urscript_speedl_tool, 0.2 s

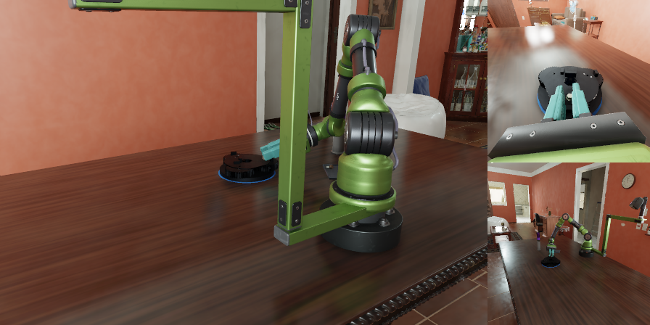R 66 355 1109, -93 34 -14, -21 -20 96, 18. Camera 1175, 0 33 94, 100 0 0

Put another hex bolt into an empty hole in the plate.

speedl(in_tool([0.023, 0.005, -0.010, 0.00, 0.00, 0.00]), a=5)
rq_move(207)
